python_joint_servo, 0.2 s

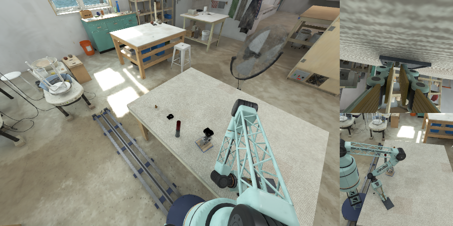R joints 12 101 134 -118 95 51, 334 -371 28, 14 -93 -34, 99 15 -1, 14. Torso joints 349. Base. Head 12 50. Camera 55 226 1014, 63 13 -77, 21 -98 0
arm.servo_j([0.215, 1.771, 2.343, -2.057, 1.654, 0.881])
arm.gripper.move(0.014)
torso.move(0.349)
base.move(0.000, 0.000, 0.000)
head.move(0.210, 0.874)

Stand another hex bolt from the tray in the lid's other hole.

arm.servo_j([0.217, 1.773, 2.341, -2.059, 1.656, 0.880])
